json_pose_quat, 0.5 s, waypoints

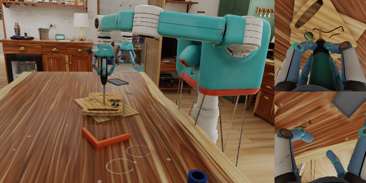R 380 -381 928, 0 0 -100, -90 -43 0, 40, tips 0 -27 111, 97 0 108, 0 27 111, -92 0 112. L 505 -18 942, 1 0 -100, 100 4 1, 24, tips 0 19 122, 17 0 122, 0 -19 123, -21 0 123. Base. Camera 477 953 1166, -12 -95 -30, -99 12 5
{"right": {"position": [0.380, -0.381, 0.928], "rotation": [0.001, 0.846, -0.534, 0.001], "gripper": 0.040, "thumb": [0.000, -0.027, 0.111], "index": [0.097, 0.000, 0.108], "middle": [0.000, 0.027, 0.111], "ring": [-0.092, 0.000, 0.112]}, "left": {"position": [0.505, -0.018, 0.942], "rotation": [0.003, 0.692, 0.722, 0.004], "gripper": 0.024, "thumb": [0.000, 0.019, 0.122], "index": [0.017, 0.000, 0.122], "middle": [0.000, -0.019, 0.123], "ring": [-0.021, 0.000, 0.123]}, "base": [0.000, 0.000, 0.000]}

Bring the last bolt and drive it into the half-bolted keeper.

{"right": {"index": [0.096, 0.000, 0.109], "middle": [0.000, 0.026, 0.111], "ring": [-0.096, 0.000, 0.108]}, "left": {"position": [0.505, -0.017, 0.936], "rotation": [0.002, 0.692, 0.722, 0.004], "gripper": 0.009, "thumb": [-0.001, -0.010, 0.104], "index": [-0.017, 0.002, 0.097], "middle": [-0.006, 0.019, 0.094], "ring": [0.019, 0.001, 0.093]}}
